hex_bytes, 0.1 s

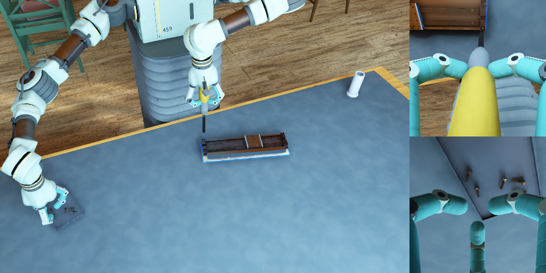R -471 946 564, 0 100 0, 97 0 -23, 26, tips 0 -21 133, 18 10 133, -19 10 132. L -2 768 868, 4 100 1, -80 4 -60, 25, tips 0 21 131, 17 -10 132, -17 -10 131. Base. Camera 986, 0 73 68, 100 0 0

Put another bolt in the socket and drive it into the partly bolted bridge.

802803834800800800D45800800800800800800800800800800800800800800800EDA800800800800800800800800800800800800
